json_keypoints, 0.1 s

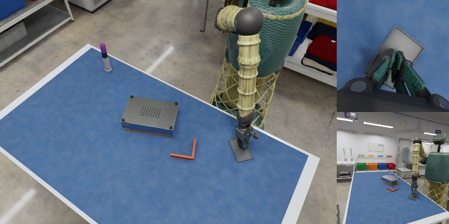R 633 52 800, 16 19 -97, 77 -64 0, 6. Base. Camera 1462 -102 2132, -56 -20 -81, -32 95 -1
{"arm": {"points": [613.8, 29.1, 915.9, 622.8, 60.2, 799.6, 642.9, 43.5, 799.7]}, "base": [0.0, 0.0, 0.000]}

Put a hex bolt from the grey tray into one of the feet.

{"arm": {"points": [606.6, -0.6, 935.4, 621.4, 36.5, 821.8, 636.2, 23.0, 821.1]}}
